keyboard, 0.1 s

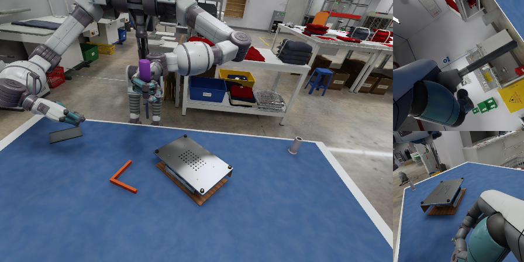R -459 509 706, 51 67 54, 74 -1 -68, 0, tips 25 49 133, 28 64 135, 9 55 83. L -97 287 566, 61 2 -79, 79 9 61, 0, tips 48 -74 129, 29 -47 85, 8 -47 83. Base. Camera 1461, 6 60 80, 100 -10 0

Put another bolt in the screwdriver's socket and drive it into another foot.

R> d16 r6 s7 i2 e3 l3 L> a22 w2 e1
